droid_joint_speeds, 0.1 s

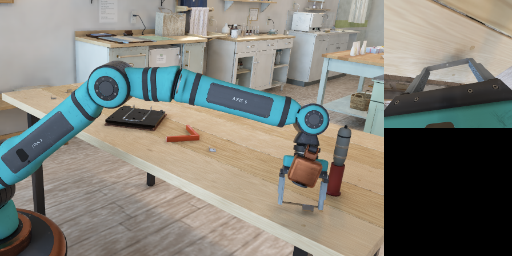R joints 57 43 56 -18 81 94, 542 -865 788, -26 -17 -95, 54 -84 0, 94. Base. Camera -365 -1248 1297, 72 62 -32, 67 -74 7

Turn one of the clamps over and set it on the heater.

[-0.20, 0.08, 0.10, -0.97, 0.15, 0.38, 0.23, 0.000, 0.000, 0.00]
